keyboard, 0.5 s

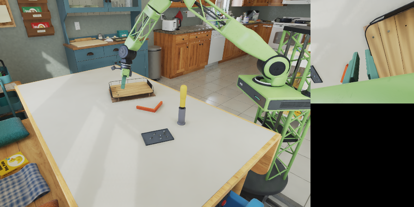R -225 505 1176, -19 95 -24, -23 20 95, 18. Base. Camera 600, 0 47 89, 100 1 0

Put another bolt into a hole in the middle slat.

> d63 r8 s82 k9 e10 l15 z12
